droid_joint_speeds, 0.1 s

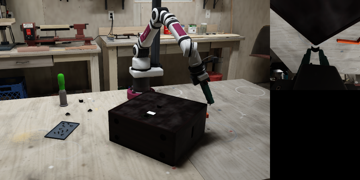R joints -7 42 79 12 68 68, 482 167 160, 3 44 -90, -100 10 2, 23. Camera 1333 -389 553, -91 24 -34, 26 97 0

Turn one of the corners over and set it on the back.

[0.05, 0.00, 0.12, 0.06, -0.09, -0.08, 1.00]
